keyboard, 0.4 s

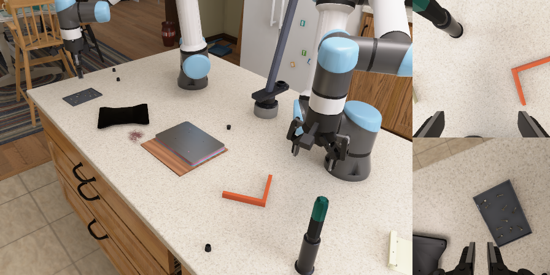R -525 616 1374, 1 100 0, -34 1 94, 15. L 272 537 695, 0 100 2, -80 -1 60, 85. Camera 761, 1 57 82, 100 -1 0

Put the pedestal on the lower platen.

R> a38 f26 w30 e3 x4 L> d79 f36 s31 q4
